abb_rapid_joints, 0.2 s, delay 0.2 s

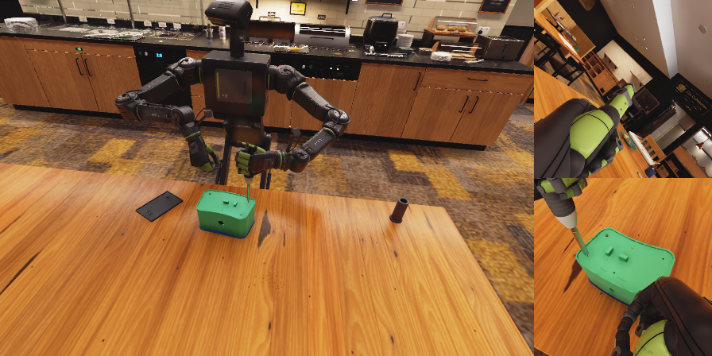R joints 73 34 -76 106 70 -63 81, 458 19 147, -33 53 -78, 94 13 -31, 0, tips 18 40 106, 20 50 107, 6 43 69, -10 41 62, -21 40 56. L joints 64 50 -73 83 6 38 155, 551 102 285, -24 -97 8, -96 23 -15, 0, tips 65 -95 80, 22 -39 75, 5 -36 73, -11 -34 73, -29 -46 78. Torso joints 371. Base. Camera 1303 288 748, -80 -8 -59, -13 99 5
T_ROB_R: MoveAbsJ [72.7,33.5,-76.5,106.4,69.5,-62.5,80.8], vmax, fine, tool0;
T_ROB_R: g_MoveTo 0.0;
T_ROB_R: Set_thumb [18.0,39.9,106.3];
T_ROB_R: Set_index [19.6,50.0,107.4];
T_ROB_R: Set_middle [6.2,43.4,69.5];
T_ROB_R: Set_ring [-9.7,41.1,62.2];
T_ROB_R: Set_little [-21.4,40.0,56.2];
T_ROB_L: MoveAbsJ [63.9,49.8,-73.5,83.3,6.1,37.8,154.8], vmax, fine, tool0;
T_ROB_L: g_MoveTo 0.0;
T_ROB_L: Set_thumb [65.2,-95.4,79.9];
T_ROB_L: Set_index [21.7,-39.5,75.0];
T_ROB_L: Set_middle [5.1,-35.8,73.1];
T_ROB_L: Set_ring [-11.2,-34.3,72.5];
T_ROB_L: Set_little [-28.6,-46.2,77.6];
Set_torso [370.7];
Set_base [0.0,0.0,0.0];

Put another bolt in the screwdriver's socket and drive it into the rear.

T_ROB_R: Set_thumb [18.3,41.3,105.4];
T_ROB_R: Set_index [19.7,49.0,107.1];
T_ROB_R: Set_middle [6.1,43.5,69.7];
T_ROB_R: Set_ring [-9.7,41.1,62.3];
T_ROB_R: Set_little [-21.1,39.9,55.5];
T_ROB_L: MoveAbsJ [64.1,49.7,-73.7,82.8,5.9,38.1,154.9], vmax, fine, tool0;
T_ROB_L: Set_thumb [64.0,-96.2,79.9];
T_ROB_L: Set_index [21.8,-40.5,71.0];
T_ROB_L: Set_middle [5.1,-38.3,68.3];
T_ROB_L: Set_ring [-11.5,-35.9,68.9];
T_ROB_L: Set_little [-28.7,-45.9,76.2];
Set_base [0.0,0.1,0.0];
